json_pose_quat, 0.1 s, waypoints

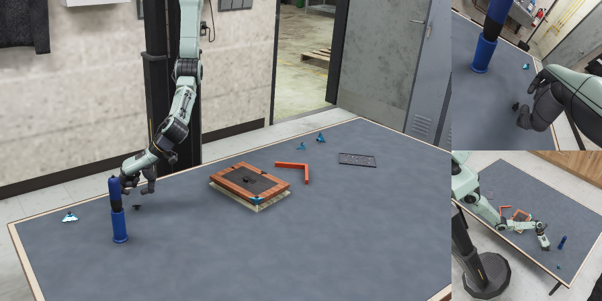R 422 -444 55, -5 -9 -100, -39 -91 10, 19, tips 22 30 129, 23 83 130, 8 52 90, -13 49 79. Base. Camera 1615 -898 836, -74 51 -44, 56 83 1
{"arm": {"position": [0.422, -0.444, 0.055], "rotation": [0.048, 0.978, -0.203, -0.014], "gripper": 0.019, "thumb": [0.022, 0.030, 0.129], "index": [0.023, 0.083, 0.130], "middle": [0.008, 0.052, 0.090], "ring": [-0.013, 0.049, 0.079]}, "base": [0.000, 0.000, 0.000]}

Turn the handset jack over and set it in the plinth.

{"arm": {"position": [0.422, -0.444, 0.047], "rotation": [0.026, 0.965, -0.260, 0.018], "gripper": 0.018, "index": [0.022, 0.082, 0.131], "ring": [-0.014, 0.049, 0.079]}}
